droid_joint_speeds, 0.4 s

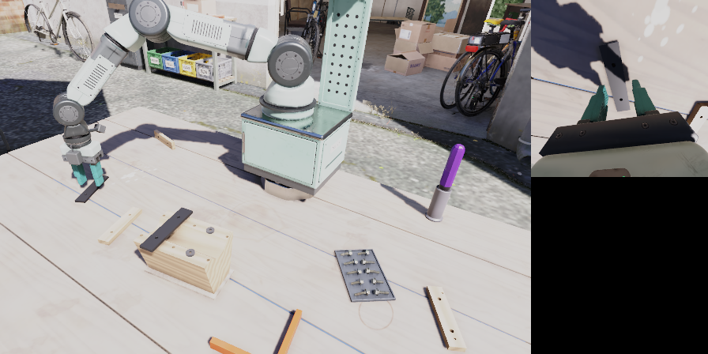R joints 62 70 22 72 -31 44 -58, 383 -478 35, 0 1 -100, -45 89 1, 44. Camera 817 419 596, -72 -45 -53, -55 84 2

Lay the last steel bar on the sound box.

[0.01, 0.02, 0.00, -0.02, 0.00, 0.00, -0.02, 0.53]
